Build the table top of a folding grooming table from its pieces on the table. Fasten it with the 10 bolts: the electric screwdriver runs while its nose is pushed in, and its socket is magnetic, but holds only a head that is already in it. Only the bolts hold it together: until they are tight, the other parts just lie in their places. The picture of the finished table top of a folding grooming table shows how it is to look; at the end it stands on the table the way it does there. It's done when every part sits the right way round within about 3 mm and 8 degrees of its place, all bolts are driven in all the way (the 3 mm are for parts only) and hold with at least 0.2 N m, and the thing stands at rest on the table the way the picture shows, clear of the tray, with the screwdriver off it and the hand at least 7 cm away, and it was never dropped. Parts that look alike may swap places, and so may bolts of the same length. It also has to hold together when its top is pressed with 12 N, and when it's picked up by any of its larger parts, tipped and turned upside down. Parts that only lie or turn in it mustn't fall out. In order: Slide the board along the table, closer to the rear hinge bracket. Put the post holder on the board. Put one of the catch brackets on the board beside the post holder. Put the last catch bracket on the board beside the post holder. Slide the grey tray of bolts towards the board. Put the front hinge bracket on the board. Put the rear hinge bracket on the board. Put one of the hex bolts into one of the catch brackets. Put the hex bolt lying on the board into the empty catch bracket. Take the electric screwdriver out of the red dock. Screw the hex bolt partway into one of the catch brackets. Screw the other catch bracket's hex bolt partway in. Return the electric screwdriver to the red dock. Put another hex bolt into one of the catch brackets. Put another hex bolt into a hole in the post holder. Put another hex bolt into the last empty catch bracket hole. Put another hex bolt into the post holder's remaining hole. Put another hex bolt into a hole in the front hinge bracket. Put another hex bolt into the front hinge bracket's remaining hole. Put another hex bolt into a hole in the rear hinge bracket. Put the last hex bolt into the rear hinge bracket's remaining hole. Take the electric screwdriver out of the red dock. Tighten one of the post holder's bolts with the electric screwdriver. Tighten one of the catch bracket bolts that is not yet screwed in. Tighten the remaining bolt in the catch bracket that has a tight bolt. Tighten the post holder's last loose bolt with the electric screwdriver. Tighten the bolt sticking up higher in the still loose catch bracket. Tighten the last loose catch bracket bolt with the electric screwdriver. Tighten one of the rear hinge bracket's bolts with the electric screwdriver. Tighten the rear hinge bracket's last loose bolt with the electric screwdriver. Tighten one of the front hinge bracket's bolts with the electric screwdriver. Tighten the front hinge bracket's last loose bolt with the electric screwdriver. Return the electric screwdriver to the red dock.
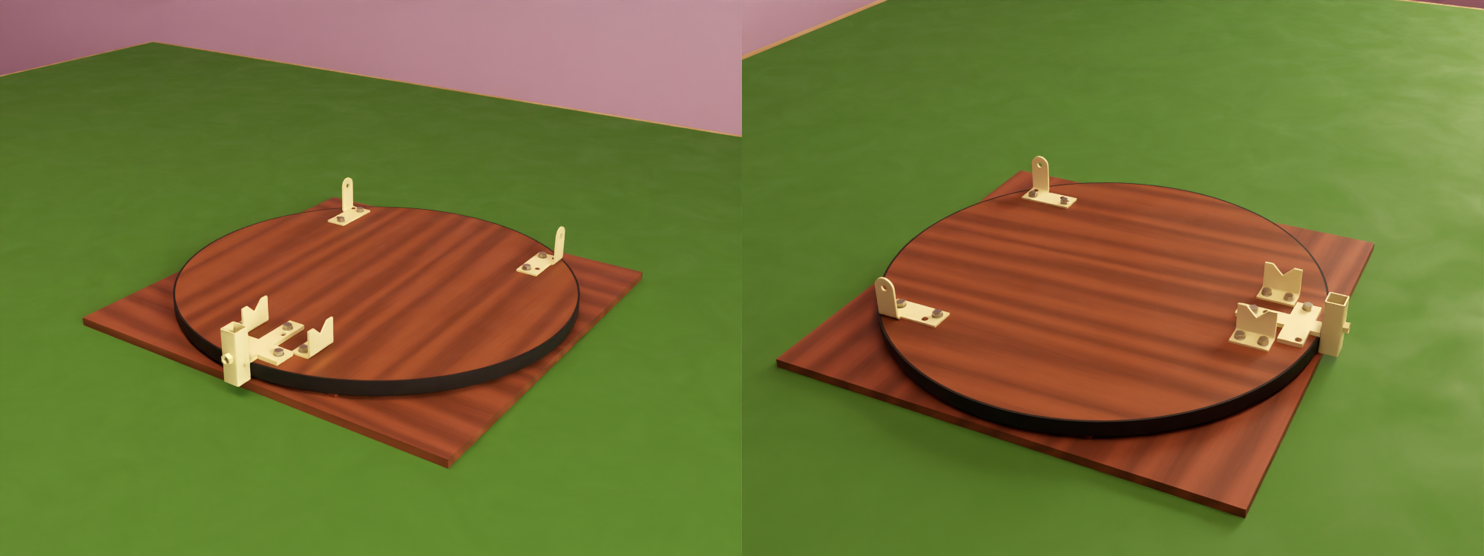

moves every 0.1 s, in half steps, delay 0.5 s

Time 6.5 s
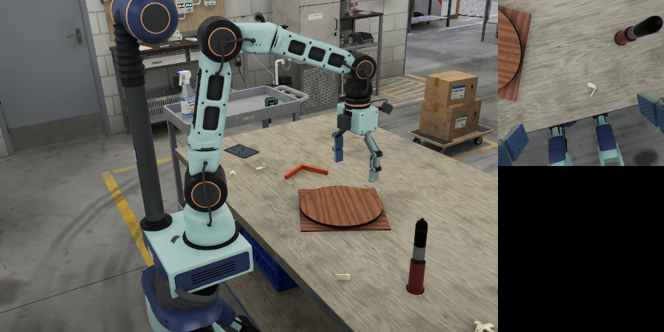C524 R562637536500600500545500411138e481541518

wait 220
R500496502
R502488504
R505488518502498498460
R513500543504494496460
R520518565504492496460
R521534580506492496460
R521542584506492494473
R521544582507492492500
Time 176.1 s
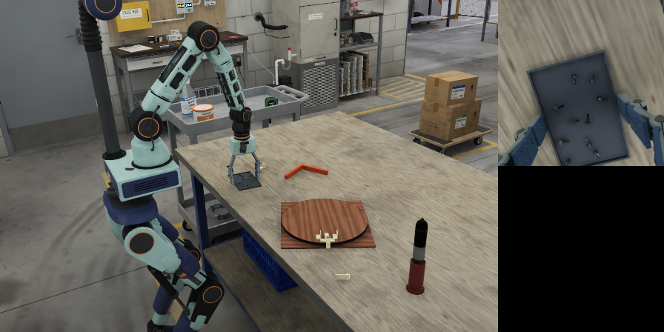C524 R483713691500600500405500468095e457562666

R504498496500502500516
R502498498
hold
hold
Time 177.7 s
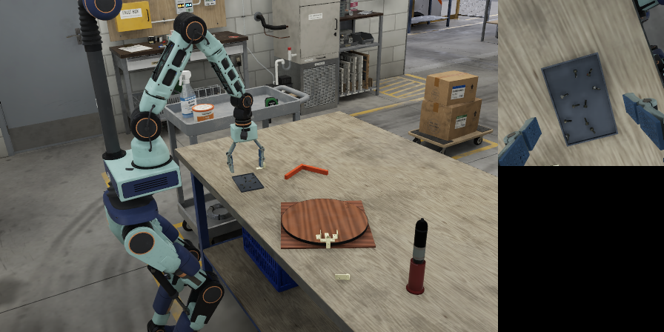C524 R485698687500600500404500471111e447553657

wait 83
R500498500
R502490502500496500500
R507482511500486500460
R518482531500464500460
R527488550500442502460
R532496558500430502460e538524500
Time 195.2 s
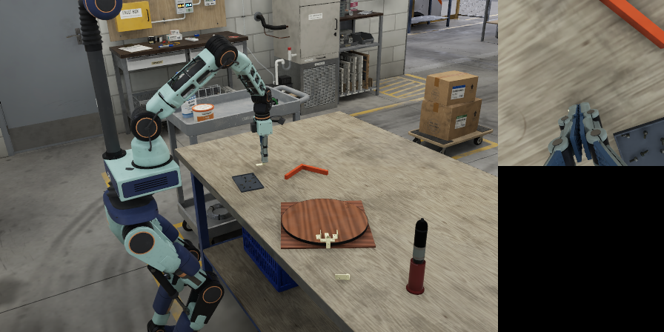C524 R504703721500600499522499403000e471576664

hold
hold
hold
hold
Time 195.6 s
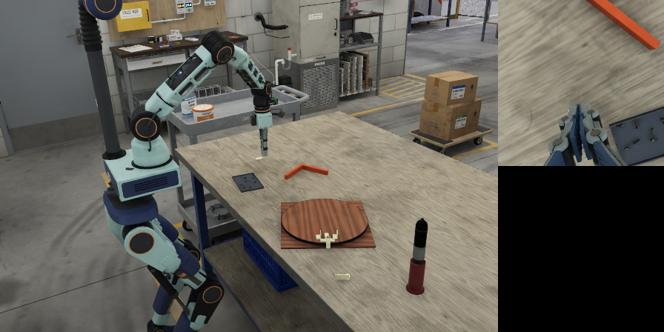C524 R504697721500600499522499403000e469572662

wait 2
B500498500
B500494500
B500490500
B500486500
B500483500
B500479500
B500476500
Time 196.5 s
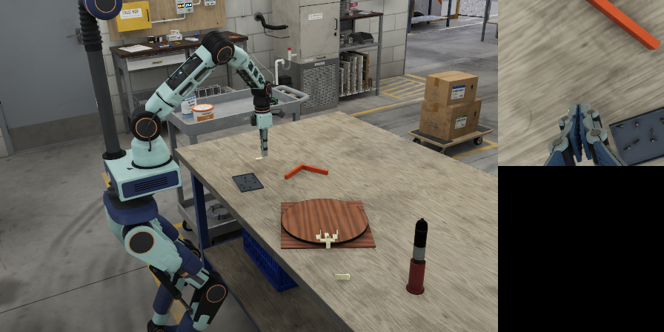C524 R504697721500600499522499403000e469572662

B500473500
B500470500
B500467500
B500466501
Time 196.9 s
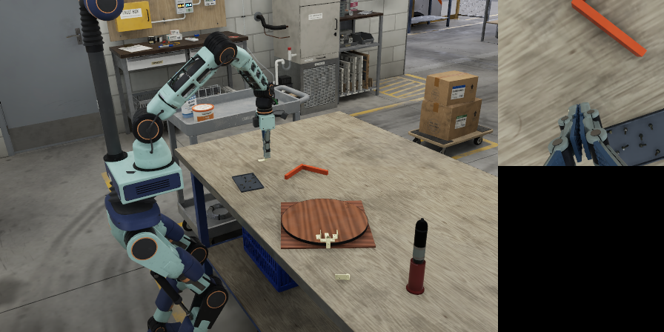C524 R507697715500600499522499403000e471572657

B500464501
B500463500
B500462500
B500462500
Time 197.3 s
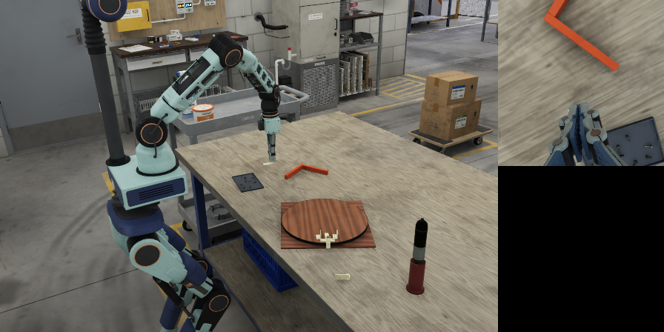C524 R512697704500600499522499403000e476572647

B500461500
B500462500
B500463500
B500465500
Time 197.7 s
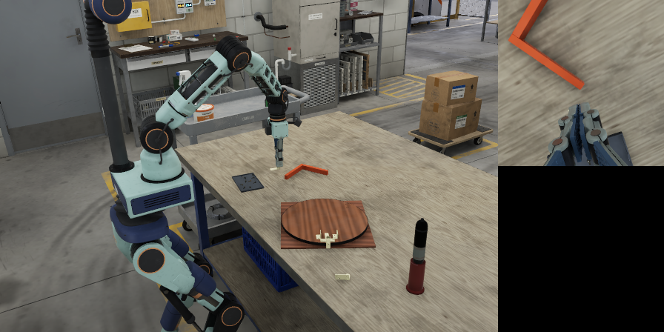C524 R519697690500600499522499403000e483572633

B500466500
B500468501
B500470501
B499473500
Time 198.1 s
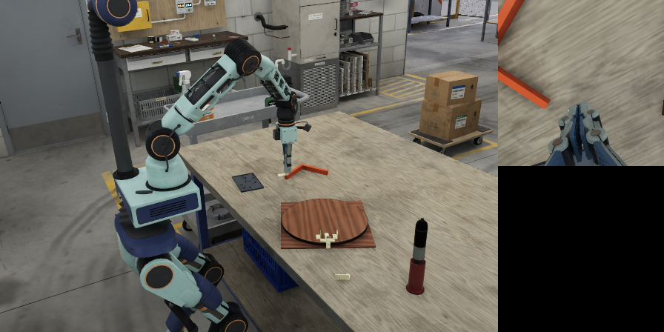C524 R527697675500600499522499403000e490572618

B499476500
B500480500
B501483500
B500488500
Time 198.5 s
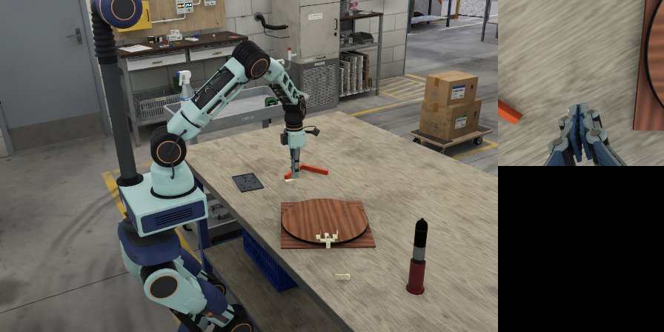C524 R533697662500600499523499403000e497572605

B500491500
B500495500
hold
hold
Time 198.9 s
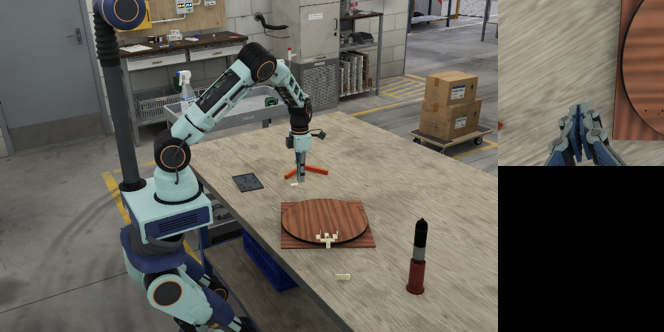C524 R537697653500600499523499403000e501572595

hold
hold
hold
hold
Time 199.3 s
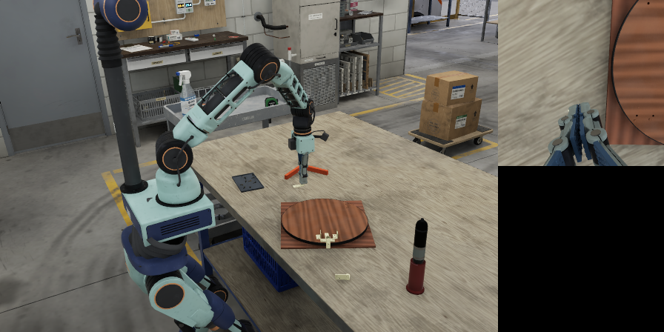C524 R539697650500600499523499403000e503572591

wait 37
R502500498500498500500
R508500495500494500500
R517498491500486500500
R527498484500476500500
R535498478500470500500
R540498477500466500500
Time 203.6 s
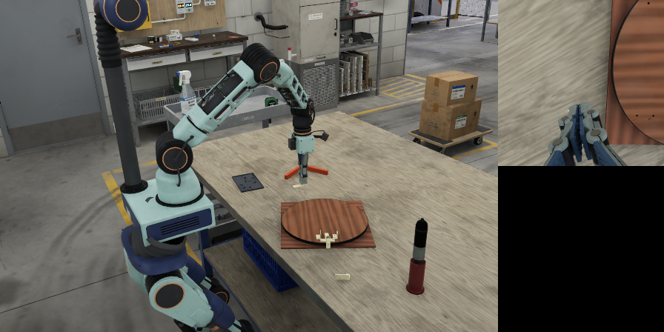C524 R539697650500600499523499403000e503572591

R542500477500464500500
R542500477500464500500
R542500475500464500500
R542500475500464498500
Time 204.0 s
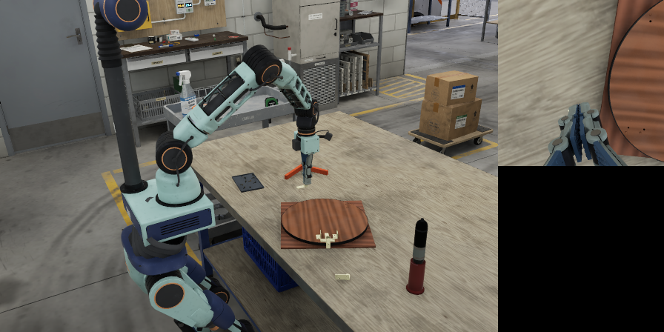C524 R543697647500600499535499406000e505573589

R542498477500466498500
R542498475500464500500
R542500475500464500500e520526473
R542500475500464500500
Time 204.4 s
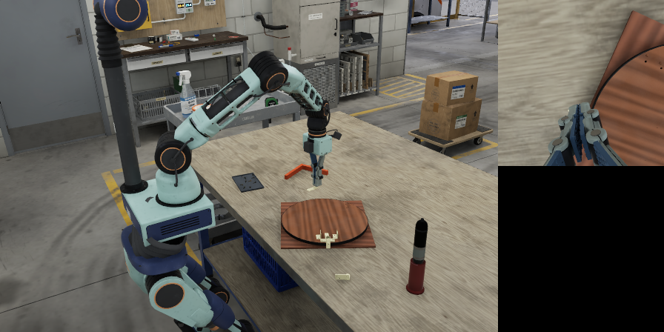C524 R552697642500600499559499419000e509577584

R542500477500464498500
R541498479500464498500
R542500475500464500500
R542500475500464500500
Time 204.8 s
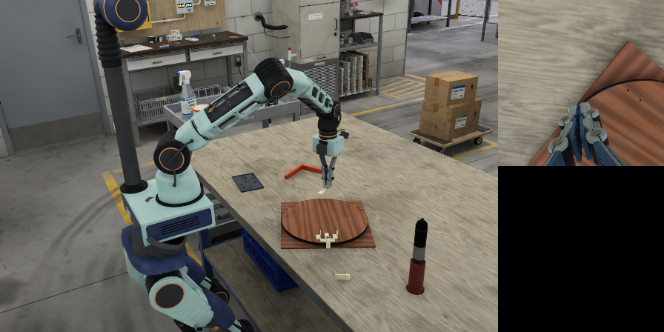C524 R561696636500600499579499438000e512581580

R540500477500466500500
R539498479500466498500
R533500480500470500500
R523500487500478500500
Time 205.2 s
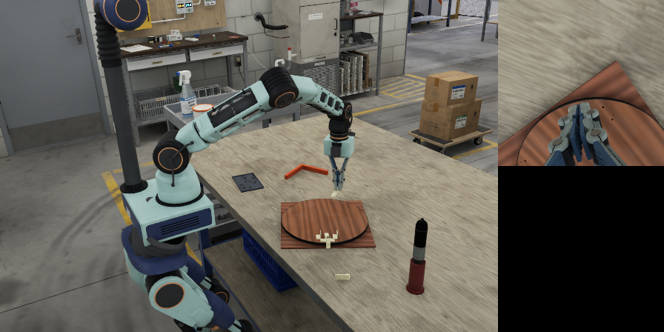C524 R570696631501600499592499462000e516586575

R514500493500488500500
R508498497498494498500
hold
hold
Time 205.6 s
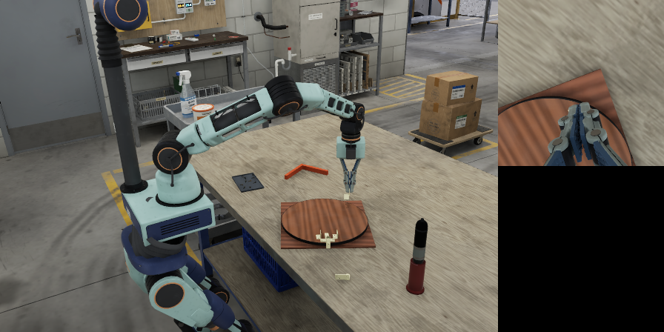C524 R579696626501600500599499487000e518592572

hold
hold
hold
hold
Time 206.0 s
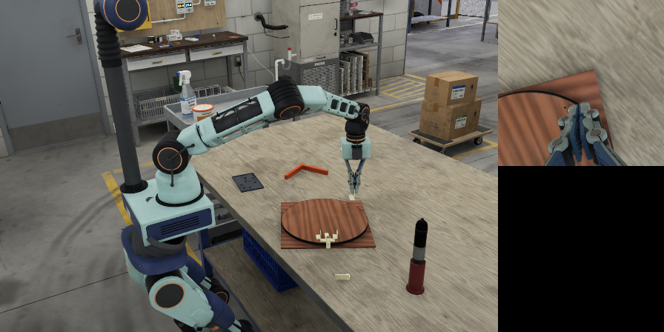C524 R582696625501600499600499495000e519594572

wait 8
R498502500
R494506500502500502500
R490512499
R484520501502502502500
R480528501e503506490
R484528499
R494522500
R498516500
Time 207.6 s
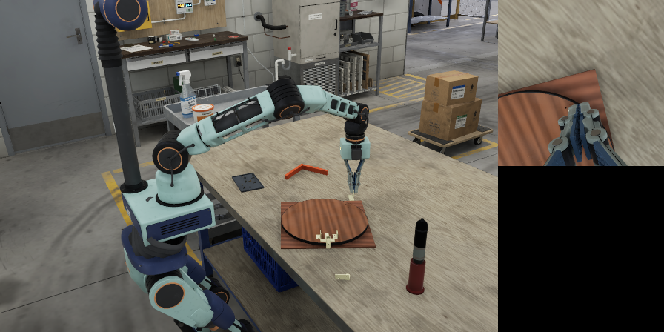C524 R581696625501600500600499495000e519594572

R500512502
hold
R502508500
hold
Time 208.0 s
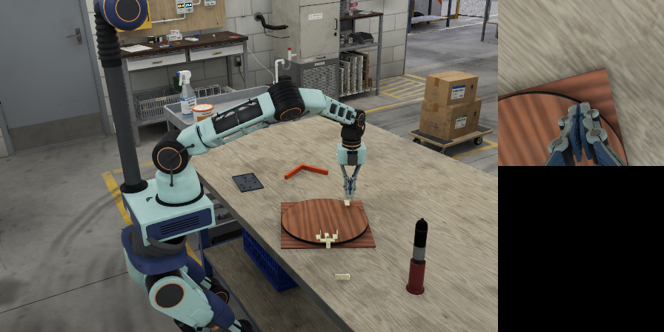C524 R578702625500600500600500494000e520595570

hold
hold
hold
hold
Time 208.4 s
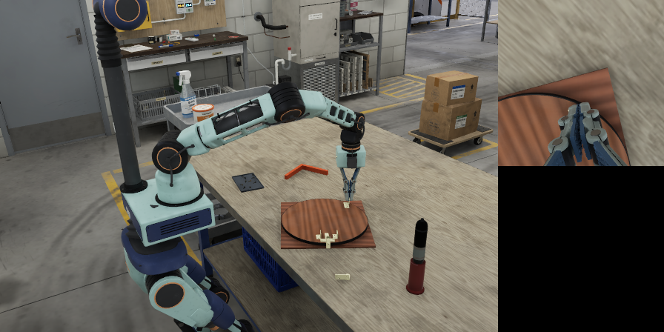C524 R578703625500600500600500494000e520596570

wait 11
R504506500
R506504500
hold
hold
R500502502
R500502504
R498502504
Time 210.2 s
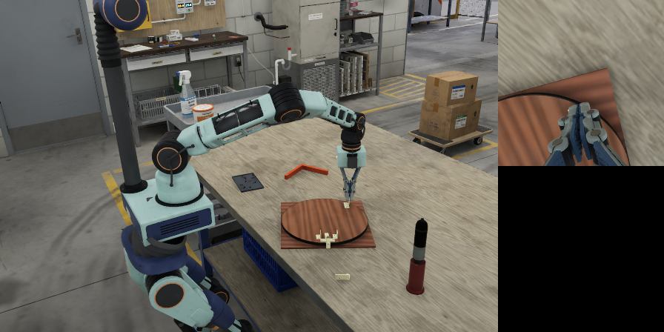C524 R578704625499600500600501494000e520597570

R496502504
R496502502
R496502500
R496502498
R498502496
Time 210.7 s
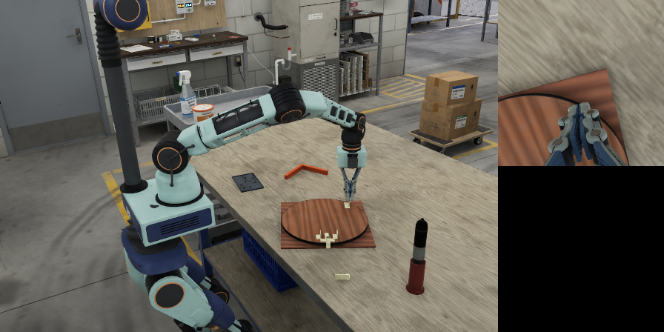C524 R578704625500600500600500494000e520597571

R500502496
R502500498
R504500500
hold
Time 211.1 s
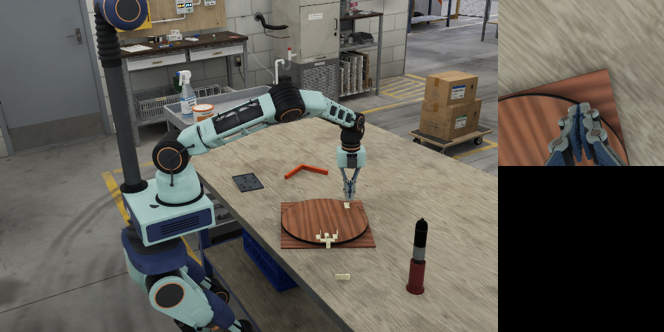C524 R578704625500600500600500495000e520596570

R500502500
R498502500
hold
hold
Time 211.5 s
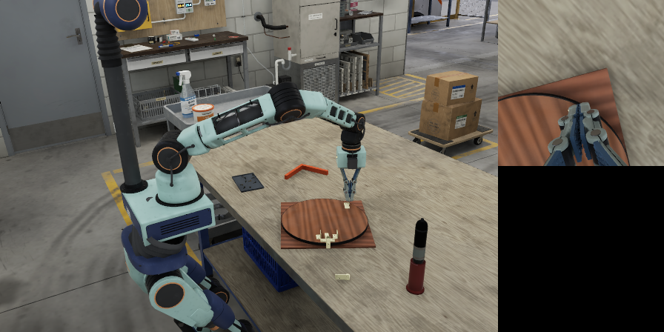C524 R578704625500600501600500494000e520596570

hold
hold
hold
hold
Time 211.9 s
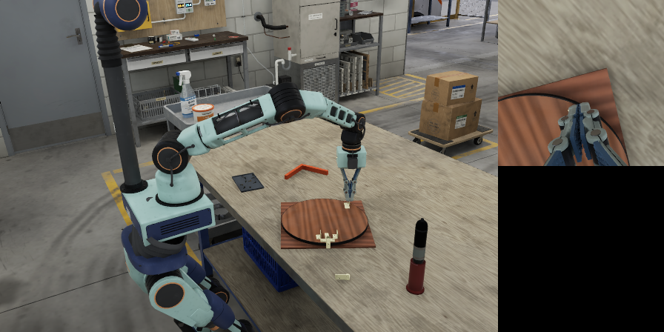C524 R578704625500600500600500494000e520596570

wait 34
R500502500500500500514
R500502500500500500503
R500498500
R500486500
R498472498500502500525
R497456488500508498500
R494454468500516496500
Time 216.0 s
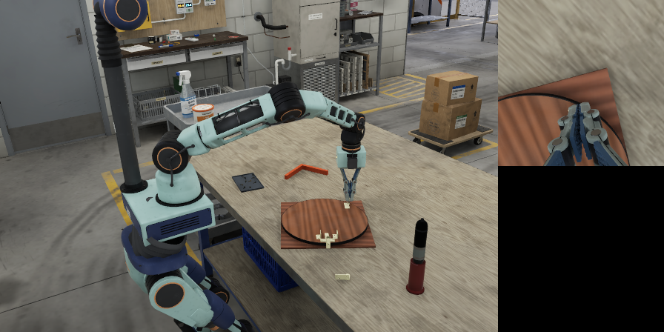C524 R578704625500600500600500494009e520596570

R486474435498532494500e471452454
R478496410499544492500
R472504400499550492500
R472502402501550490500
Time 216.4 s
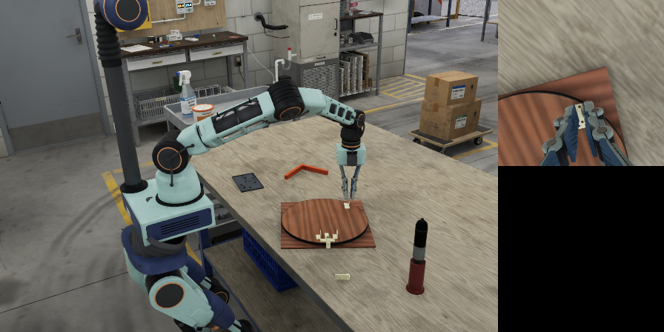C524 R577700624500600500600500493017e519595570

R474504406503548490500
R474504404503548490500
R474504404503548490500
R472504400503548490500e456462473
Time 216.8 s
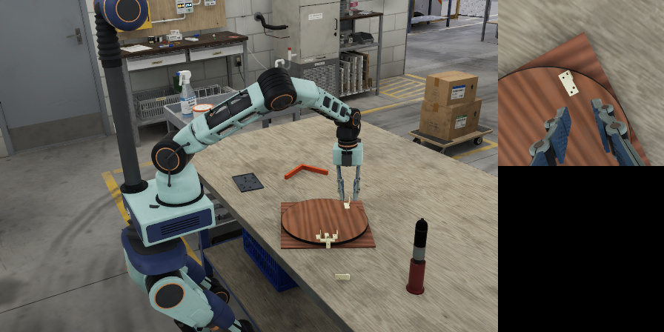C524 R574696609506600499594494468032e513584562

R472502400505548490500
R474502400505548490500
R474504400505548490500
R474504404507548488500
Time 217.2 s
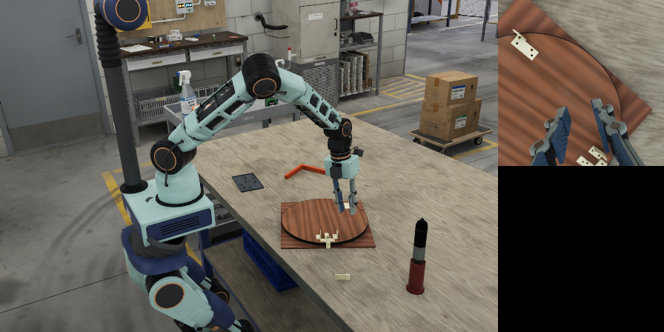C524 R568696589513599497576488436032e503572554

R474504402509548489500
R472504400509548489500
R472504402509546489500
R472504404509546487500
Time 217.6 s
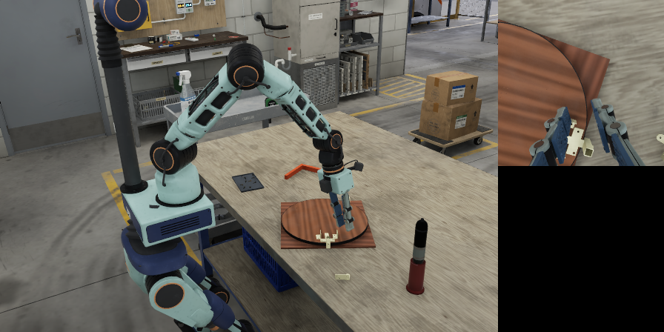C524 R562697567520598495546486413032e494564549

R474504406511544487500
R477504420511538491500
R484502441507528492500
R490500465502518496500
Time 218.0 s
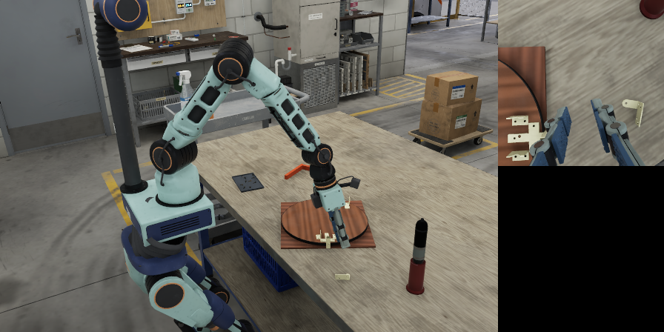C524 R556698546526596493512490401032e487560545

R497498486500508498500
hold
hold
hold
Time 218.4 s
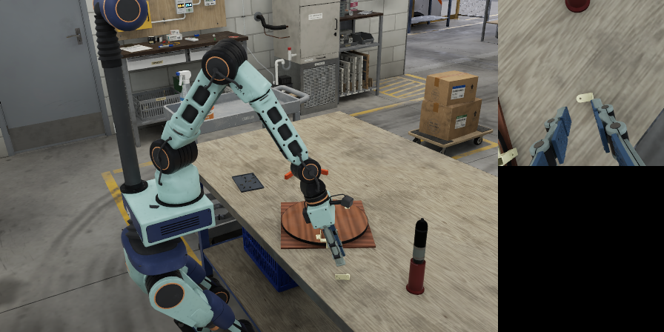C524 R551699528532594492481498402032e481558540

hold
hold
hold
hold
hold
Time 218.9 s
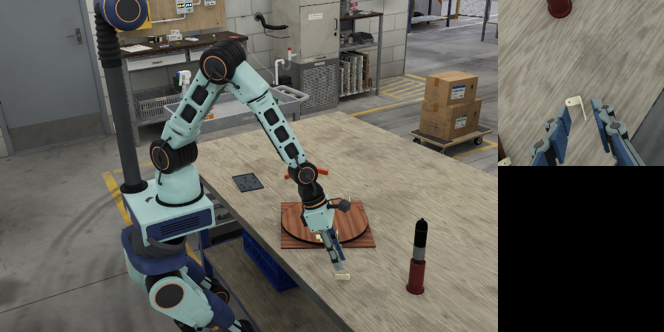C524 R550699525533594491475499403032e480558539

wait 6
R500508500500500500482
R504524498
R508538499
R508544497
R510540497502500500500
R508530497
R504518498
R502506500
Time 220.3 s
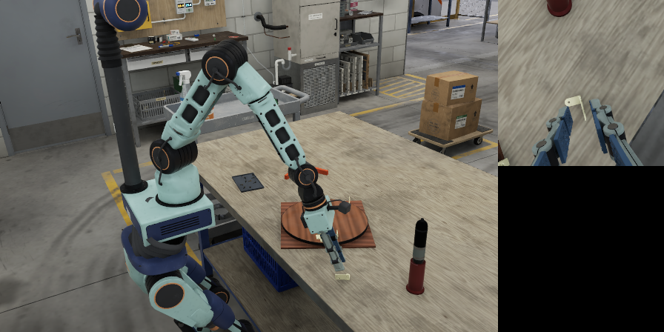C524 R550701525534594491475499403021e482559540

hold
hold
R500500500500500500486
hold
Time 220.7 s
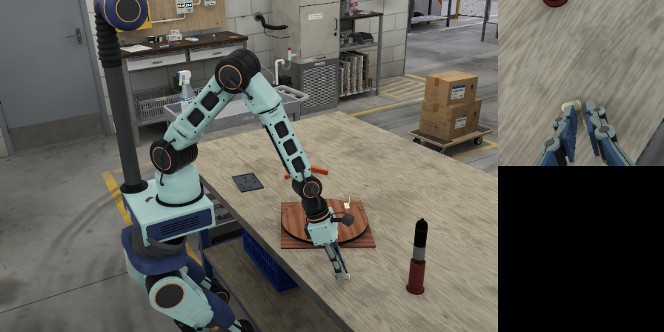C524 R552710524533594492475500403014e489565539

hold
hold
hold
hold
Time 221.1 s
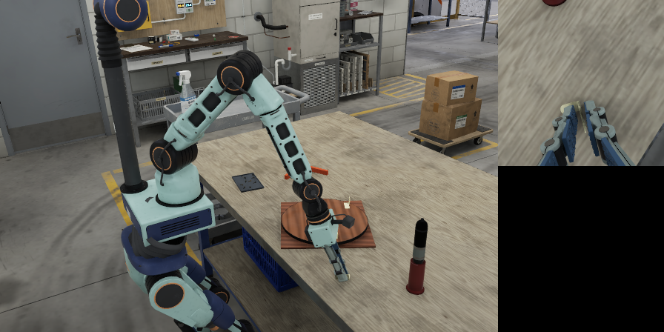C524 R553710524533594492475500403014e490566539

hold
hold
hold
hold
